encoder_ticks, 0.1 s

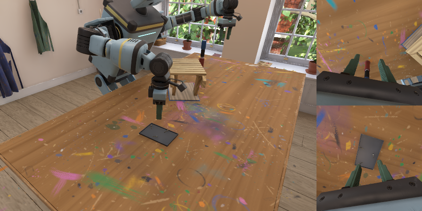R joints 137 54 -117 75 -75 81 166, 577 -433 122, -3 3 -100, 52 -86 -4, 44. L joints 142 60 -92 89 101 -106 1, 521 399 281, 0 -1 -100, -49 -87 0, 52. Torso joints 359. Base. Camera 974 -1011 563, -50 71 -50, 81 58 2
3604,2659,722,2901,1194,2974,3941,44,3660,2728,998,3059,3196,841,2060,52,359,0,0,2048

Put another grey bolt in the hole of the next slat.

3561,2656,697,2897,1174,2898,3997,44,3658,2728,997,3060,3196,842,2060,52,360,0,0,2048
